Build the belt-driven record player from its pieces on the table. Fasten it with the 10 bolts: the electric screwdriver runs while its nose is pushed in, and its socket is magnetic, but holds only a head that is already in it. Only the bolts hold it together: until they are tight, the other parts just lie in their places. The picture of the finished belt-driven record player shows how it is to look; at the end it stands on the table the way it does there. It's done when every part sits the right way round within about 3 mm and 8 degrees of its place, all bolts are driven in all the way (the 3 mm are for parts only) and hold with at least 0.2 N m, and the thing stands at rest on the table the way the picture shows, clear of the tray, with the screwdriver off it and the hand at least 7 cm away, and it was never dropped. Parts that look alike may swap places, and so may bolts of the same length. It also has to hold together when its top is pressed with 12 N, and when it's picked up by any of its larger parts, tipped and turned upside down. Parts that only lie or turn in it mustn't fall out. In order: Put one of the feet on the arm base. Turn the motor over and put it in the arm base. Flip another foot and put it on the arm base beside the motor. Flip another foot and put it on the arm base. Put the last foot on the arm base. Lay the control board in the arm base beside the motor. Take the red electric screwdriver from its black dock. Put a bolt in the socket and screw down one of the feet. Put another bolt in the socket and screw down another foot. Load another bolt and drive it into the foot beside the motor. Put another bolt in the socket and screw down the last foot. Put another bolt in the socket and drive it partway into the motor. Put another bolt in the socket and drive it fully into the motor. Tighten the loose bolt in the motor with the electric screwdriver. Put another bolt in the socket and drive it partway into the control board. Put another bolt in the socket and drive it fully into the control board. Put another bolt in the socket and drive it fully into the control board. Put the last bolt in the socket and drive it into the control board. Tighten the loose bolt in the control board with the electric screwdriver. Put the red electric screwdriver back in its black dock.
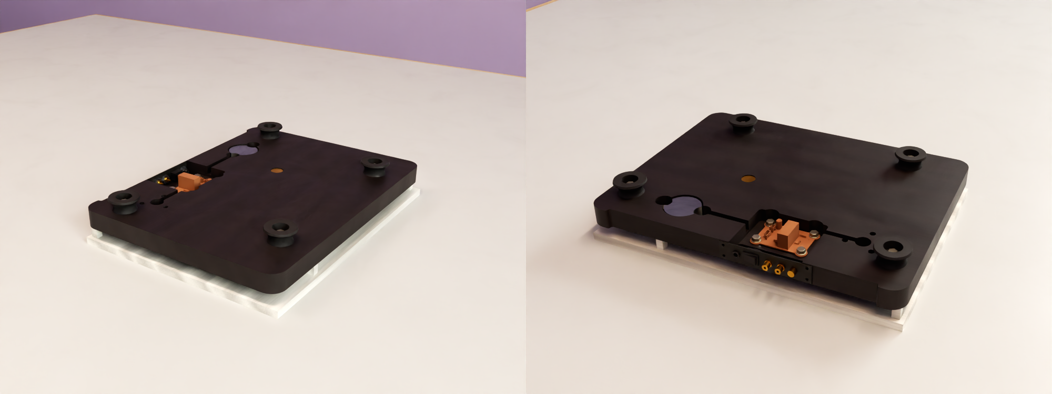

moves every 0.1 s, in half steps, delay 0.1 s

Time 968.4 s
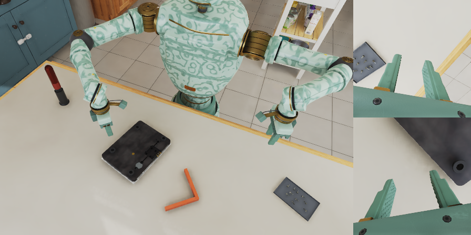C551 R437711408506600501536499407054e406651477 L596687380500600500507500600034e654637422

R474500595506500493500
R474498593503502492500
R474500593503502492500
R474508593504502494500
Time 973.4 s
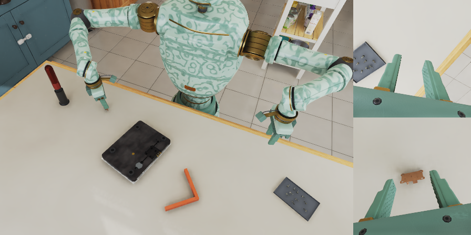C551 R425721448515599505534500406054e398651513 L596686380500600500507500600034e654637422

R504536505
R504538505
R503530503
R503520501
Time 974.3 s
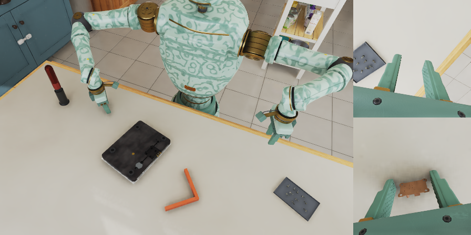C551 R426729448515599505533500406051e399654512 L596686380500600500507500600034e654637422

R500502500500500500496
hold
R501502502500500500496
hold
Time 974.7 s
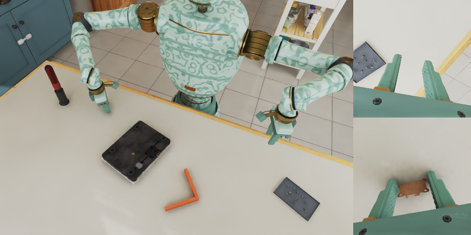C551 R426729448515599505533500406043e399654512 L596687380500600500507500600034e654637422

R501502502500500500496
hold
hold
hold
R501502502500500500496
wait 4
R501500502
R501490502
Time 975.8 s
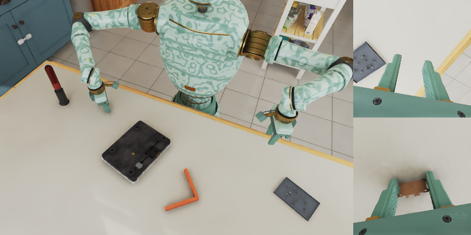C551 R426729448514599505533500406042e399654512 L596686380500600500507500600034e654637422

R501478502
R500462500
R500452500
R502460499
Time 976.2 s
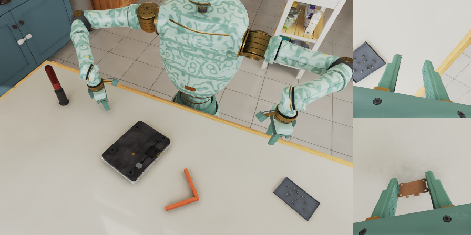C551 R426721448514599505533500406042e399651513 L596686380500600500507500600034e654637422

R501474502
R501486502
R501492502
hold
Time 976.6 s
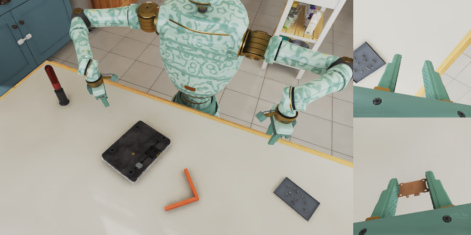C551 R426718448515599505533500406042e398650514 L596686380500600500507500600034e654637422

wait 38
R500498500
R500490500 L494500502
R502480499500502500500 L488500503
R502468499501508497500 L478500505501500502500e493498488
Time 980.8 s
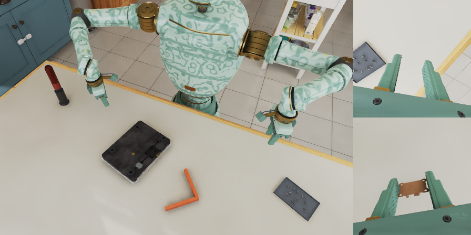C551 R426716448515599505533500406042e398650514 L595687380500600500507500600034e654636421

R506458498503520497500 L468500507502502504500
R512456493504540494500 L458500509502502506500
R519458488506556493500 L451500512502504510500
R530468483507566491500 L445500514504506514500
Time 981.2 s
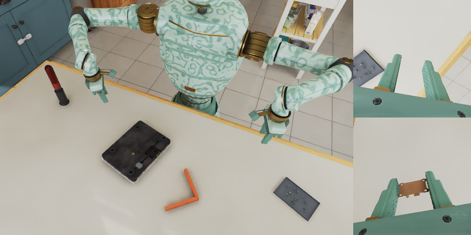C551 R428708447519598503511501401042e398649514 L587687381497600502509499600034e651634417

R538476478509570490500 L441500514507506517500
R544484475512572486500 L440500512508506518500
R545488473512572486500 L440500512506506519500
R544490471514570486500 L440498512506506519500
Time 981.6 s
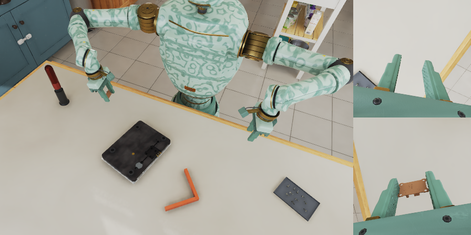C551 R436703442527596499460510409042e398650510 L574687384486599506514496599034e647632412

R544490471515570485500e502506478 L438498513506508519497
R543492469515570485500 L438500513506508519500
R544492471517568484500 L439498514504506520497
R544492471518568482500 L439498514505506522500
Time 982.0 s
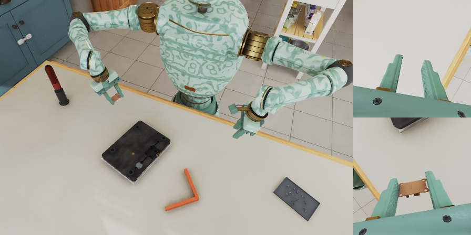C551 R447701434537593493419528448042e399652505 L559687387472595512520494598028e642631408

R545492473520568481500 L438498513505506522497
R545492473522568480500 L441500514506506519500
R545492473524568479500 L439500514504506520497
R545494473526566479500 L439500514504506520500
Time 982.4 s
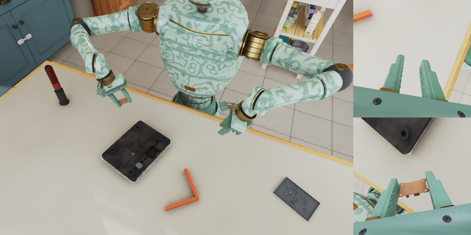C551 R457699428545588487411545500042e400657499 L546687390459590517526493596022e637632403

R545494473528564478500 L441500514504506520497
R544494471529562477500 L440498512504506520500
R547494472529562475500 L440498512502506521497
R545496473531562474500 L441498514502506521500
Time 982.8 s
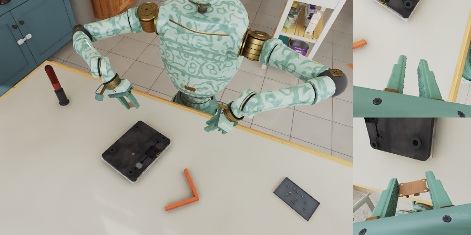C551 R466698422552584484428553544042e402662493 L534687392450584522531494595016e631634399

R545496473533562475500e512520476 L440496516504506520500
R545494473535560475500 L441496514504504520500
R547492472534558473500 L441496514502504521500
R544494471536556472500 L441498514501504519500e469512483
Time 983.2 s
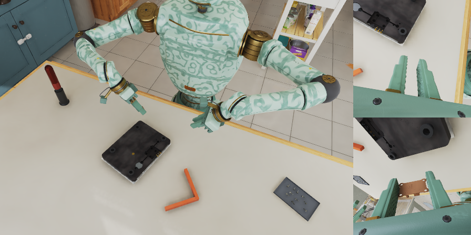C551 R476698416559578479467547582042e405667487 L521686396439575526535496593016e625638394

R542494472538556471500 L443498513501504517503
R542494472539556469500 L447498513502504514500
R545494473539552469500 L453498511503502512497
R543494473536546472500 L461498510
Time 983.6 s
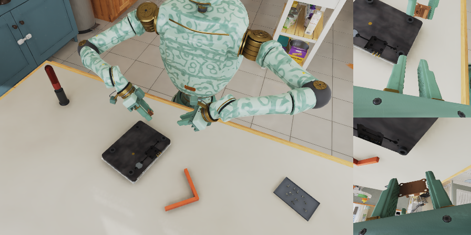C551 R485696409566571474513523596042e410674482 L509686398432568529539499592019e617640391

R542492472529538477500 L471498508500500504497
R541492474518524486500 L483500505
R538496478510512494500 L492500501
R528498484 L496500502
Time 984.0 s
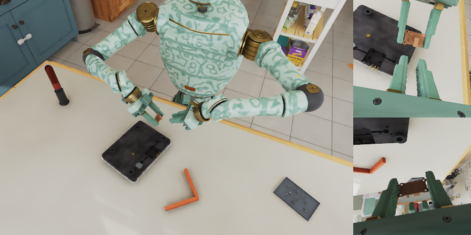C551 R495695403569566471538500593042e416678475 L504686400431566529539500592015e613641389

R516496491
R505496496
R502498499 L501498502
hold
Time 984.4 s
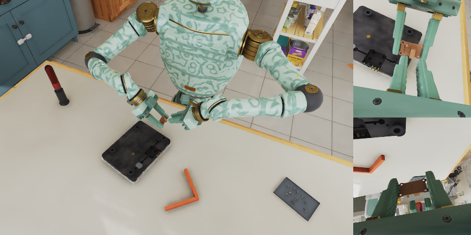C551 R497695401569566471538500592042e417678473 L503686400430566529539500592015e613641389

hold
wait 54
L496502502
L491506504
L482512509
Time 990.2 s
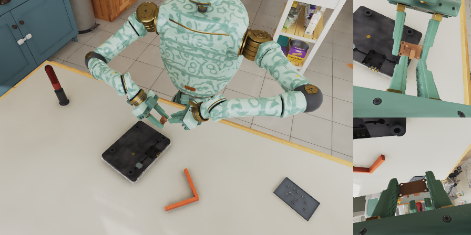C551 R497695401569566471538500592042e417678473 L502687400430566529539500592015e612641389

L477518512
L479518511
L483514507
L489508505
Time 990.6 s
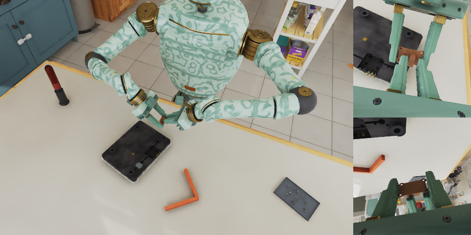C551 R497695401569566471538500592042e417678473 L498691402431566529539500592015e607642387

L494504502
L499502503
hold
R501498502499500498500
L501500502499500498496
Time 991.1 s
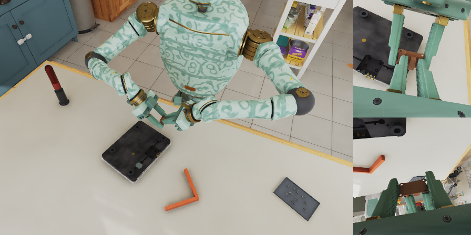C551 R497695402569566471538500592042e417678473 L497691402430566529539500592015e607643387

hold
L500498500500500500497
hold
L500498500500500500497
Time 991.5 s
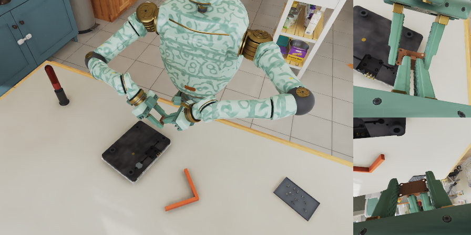C551 R497695401570566471538500592042e417678473 L497691402431566529539500592007e607643387

hold
hold
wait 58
R501500502500500500515
hold
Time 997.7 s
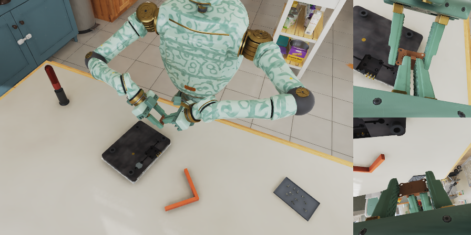C551 R497695402570566471538500592057e417678473 L497691402431566529539500592007e606642387

hold
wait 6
R500498500
R493492503
R483482507
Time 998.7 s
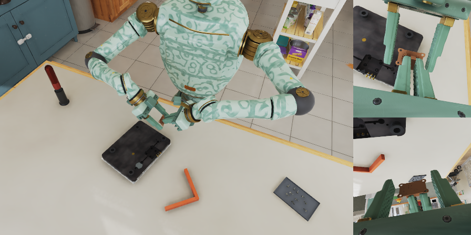C551 R496694402570566471538500592057e417678474 L497691402431566529539500592007e606642387

R469472515501500502500 L500500500
R453466528502500504500 L497504497
R440460538507504506500 L489514489494502492500
R428460545514508514500 L480526478485504480500e445468488
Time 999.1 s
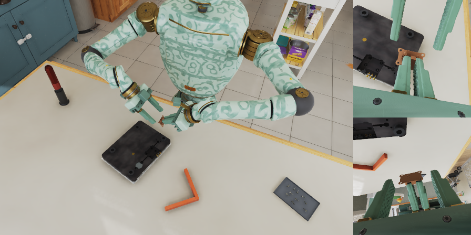C551 R487687407568568471540499592057e411672479 L496693401433568529539500592007e604642387

R417460551521512519500 L473538466477508466500
R415464557525514524500e464430539 L470546458470512454500
R414464559526516526500 L470548454466516445500
R413466562527518528500 L473550455465518441500
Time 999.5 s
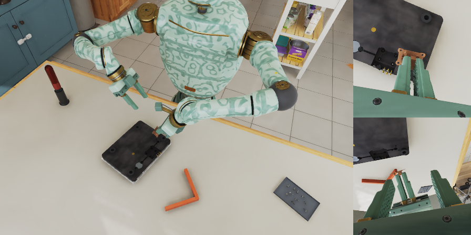C551 R469679419552582477550492586057e403659488 L490703392460590518548504587007e581632386

R412466560525520529500 L474552459468516444500
R410464561524520531500 L478552462473514451500
R412462565524520531500 L485542474481512465500
R412460565523522529500 L492526486490506480500
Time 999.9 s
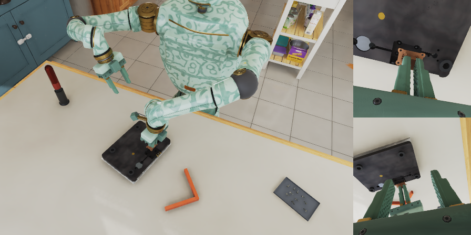C551 R447671434528595488566490574057e399646497 L485714384497600502559500581007e554631394

R413460562519522531500 L498514494494502492500
R412462560518522534500 L499508498
R416462559517520530500
R421460554514516524500
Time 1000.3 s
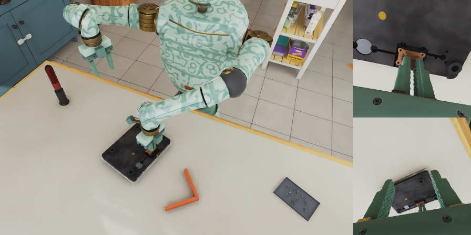C551 R429663446506600497578498562057e398637507 L484716384499600500560500580007e550632395

R436468544509510516500
R457480531506506508500
R477492518
R490496506
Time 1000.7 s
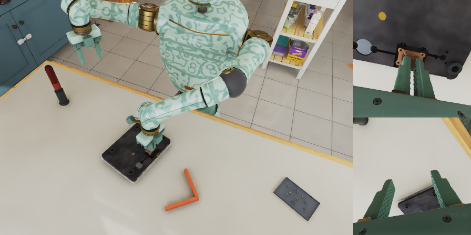C551 R420659452501600500581500559057e399634514 L484716384499600500560500580007e550632395

hold
hold
hold
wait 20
L503502501
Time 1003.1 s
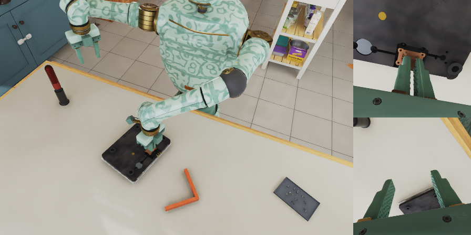C551 R420659452500600500581500559057e399634514 L484716384499600500560500580007e550632395

L504508500
L505514502
L503518503
L501518502
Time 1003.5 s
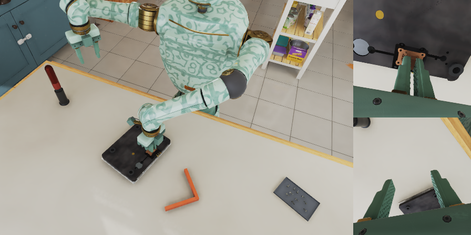C551 R420659452500600500581500559057e399634514 L485719384499600500559500580007e551634395

L499516503
L499512503
L498508501
hold
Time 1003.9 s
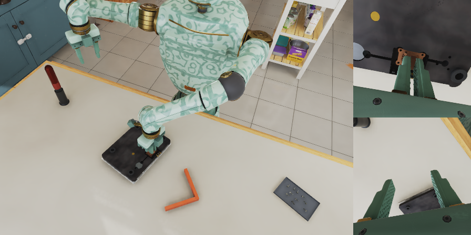C551 R420659452500600500581500559057e399634514 L485722384499600500560500580007e550636395

hold
hold
hold
hold
L501500502
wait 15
L500498500499500498508
hold
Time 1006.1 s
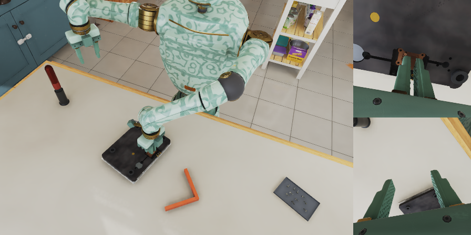C551 R420659452500600500581500559057e399634514 L485722384500600500560500580007e549636395

L500498500500500500500
L503500501
L503500501
hold
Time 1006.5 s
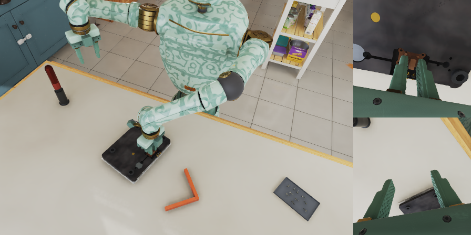C551 R420659452500600500581500559057e399634514 L485722384500600500560500580015e550636395

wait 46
R496500502 L500492500
R482500503500504500500 L500474500
R461502505500508500500 L501450502
R433508506498518501500 L501426502
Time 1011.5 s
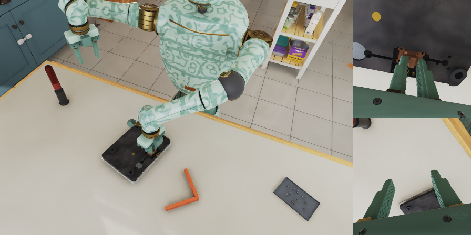C551 R417659452500600500582500558057e399635516 L485718384500600500560500580015e550632395

R409512505498528501500 L503418501
R399514507501532502500 L500434500
R395514507501534502496 L500458500
R395514507501536502500 L501478502
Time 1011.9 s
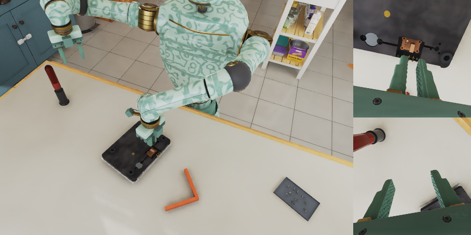C551 R395662453501600500593499537053e399636520 L485703384500600500560500580015e552624396

R399514507501536502500
R406518509499532503500
R419520508499526503500
R448516504499516503500 L500498500
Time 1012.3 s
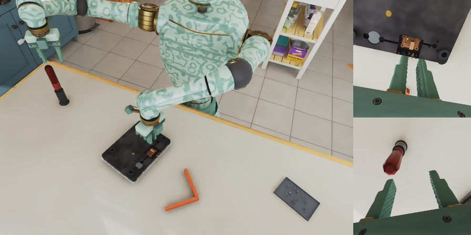C551 R376666455501600500599499516053e399637518 L485702384500600500560500580015e553623396

R475510502499506503503
R490504502501502502500
R496500502501502502496
hold
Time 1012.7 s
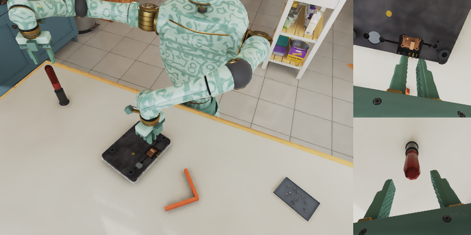C551 R371668456500600500599500511056e399637518 L485702384500600500560500580015e553623396

hold
hold
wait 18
R503504501
R503514501
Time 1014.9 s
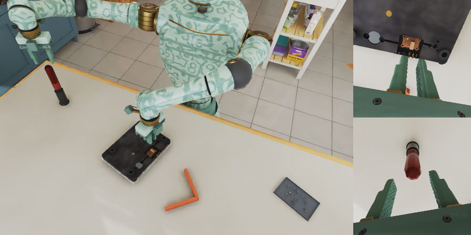C551 R371668455500600500599500510052e399638518 L485702384500600500560500580015e553623396

R501530502
R499546503
R501558502
R503566503
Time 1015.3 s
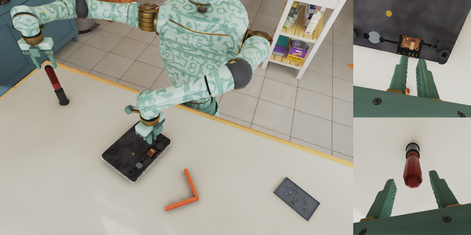C551 R371680456500600501599500511052e399641520 L485702384500600500560500580015e553623396

R503562501
R500552500
R500538500500502500500
R501524502
